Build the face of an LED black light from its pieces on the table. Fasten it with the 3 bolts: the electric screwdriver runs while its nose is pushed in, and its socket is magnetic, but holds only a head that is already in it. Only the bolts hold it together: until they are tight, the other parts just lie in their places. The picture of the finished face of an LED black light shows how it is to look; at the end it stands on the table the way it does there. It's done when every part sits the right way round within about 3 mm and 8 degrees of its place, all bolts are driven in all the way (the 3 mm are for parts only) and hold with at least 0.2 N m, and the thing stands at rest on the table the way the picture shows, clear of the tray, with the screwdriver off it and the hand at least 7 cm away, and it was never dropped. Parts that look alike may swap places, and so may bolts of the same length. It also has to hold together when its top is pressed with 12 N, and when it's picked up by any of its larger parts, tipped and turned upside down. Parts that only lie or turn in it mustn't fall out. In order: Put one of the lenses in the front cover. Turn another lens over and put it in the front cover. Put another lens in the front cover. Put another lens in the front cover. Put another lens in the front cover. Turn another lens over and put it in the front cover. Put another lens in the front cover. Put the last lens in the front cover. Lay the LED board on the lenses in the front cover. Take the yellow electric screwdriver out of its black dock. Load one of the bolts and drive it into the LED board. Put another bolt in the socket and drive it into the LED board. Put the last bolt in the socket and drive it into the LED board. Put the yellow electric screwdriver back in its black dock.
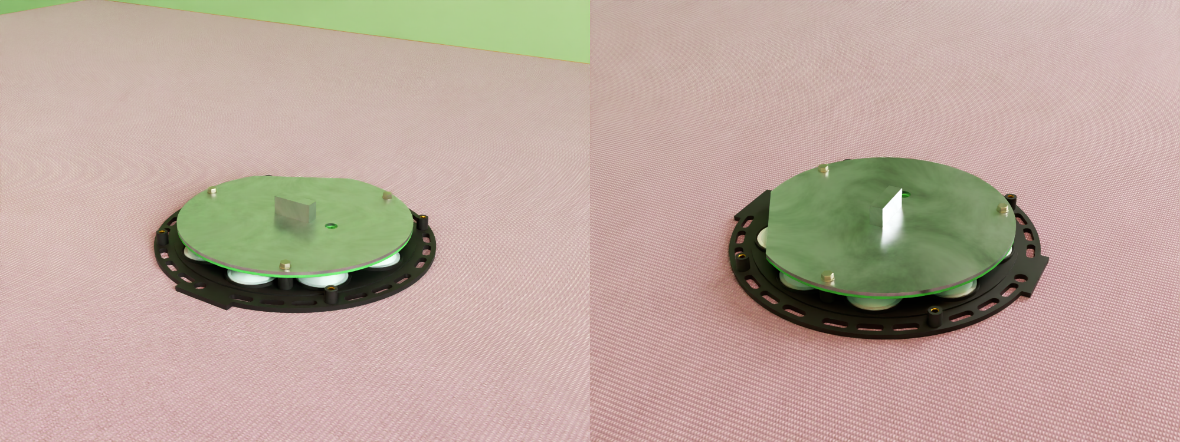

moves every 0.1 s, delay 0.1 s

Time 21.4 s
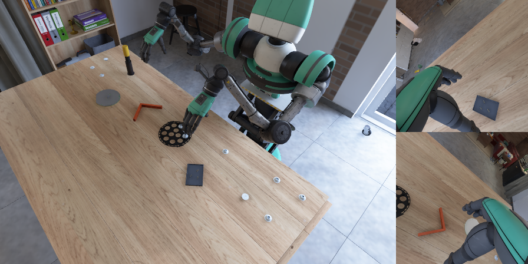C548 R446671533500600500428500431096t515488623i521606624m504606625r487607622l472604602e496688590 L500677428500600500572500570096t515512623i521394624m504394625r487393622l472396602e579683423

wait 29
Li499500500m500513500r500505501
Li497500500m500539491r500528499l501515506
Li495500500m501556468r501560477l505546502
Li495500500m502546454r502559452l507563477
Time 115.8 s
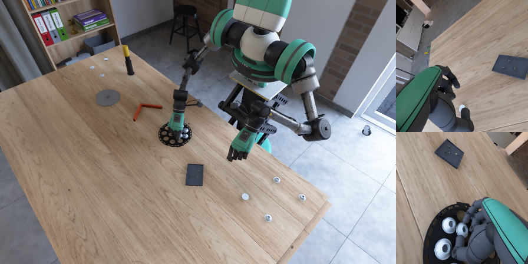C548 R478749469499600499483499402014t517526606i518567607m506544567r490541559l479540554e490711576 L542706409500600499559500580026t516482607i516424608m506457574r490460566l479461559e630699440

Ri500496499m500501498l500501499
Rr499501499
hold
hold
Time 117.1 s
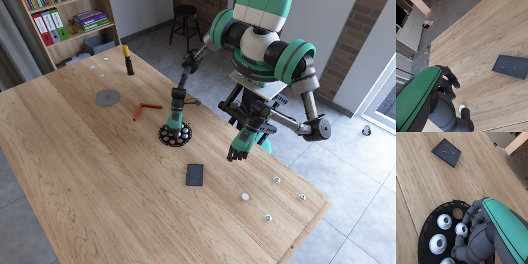C548 R476748470499600500483499402014t517527606i517567608m506545564r489542558l478541552e489710578 L542706409500600499559500580026t516482607i516424608m506457574r490460566l479461559e630699440

Rt500504499
hold
hold
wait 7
Rt499504498
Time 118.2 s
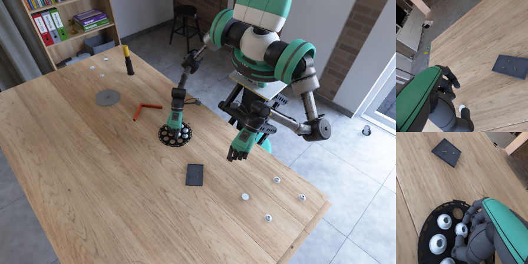C548 R476748470499600500483499402014t517527607i517567608m506545564r489542558l478541552e489710578 L542707409500600499559500580026t516482607i516424608m506457574r490460566l479461559e630699440

R500501500
R499502500
R499502500t500503499
R500502500
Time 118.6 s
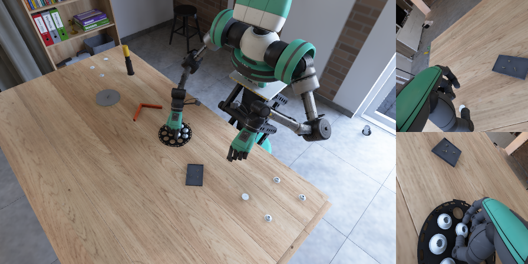C548 R475749470499600500483499402014t516527606i517567608m506545564r489542558l478541552e489710578 L542707409500600499559500580026t516482607i516424608m506457574r490460566l479461559e630699440

hold
hold
R500500500
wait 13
Rt500501500i500499500
Rt500499500i500501500
Rt500498500i500502500
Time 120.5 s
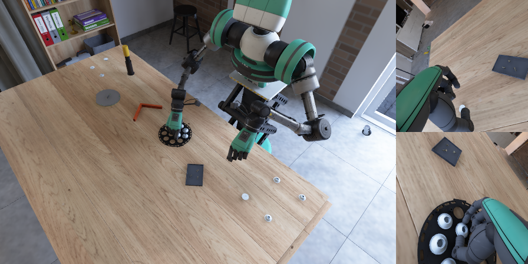C548 R476749470499600500483499402014t516527607i517567608m506545564r489542558l478541552e489711578 L542707409500600499559500580026t516482607i516424608m506457574r490460566l479461559e630699440

Rt500497500i500503500
Rm500499504r500500502l500500502
Rm500499507r500500504l500500503
Rm500499507r500499503l500500503
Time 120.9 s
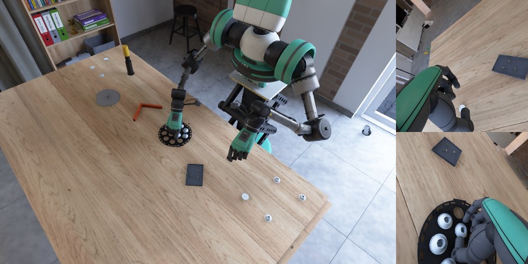C548 R476749470499600500483499402018t516524607i517570608m506544567r490542559l478541553e489711578 L542707409500600499559500580026t516482607i516424608m506457574r490460566l479461559e630699440

Rt500498500i499503500m500500505r500500502l501498504
R500497501m500500503r500500502
R501494501t500498500m500500502l501499503
R501492500t500496500i500503500r500500502
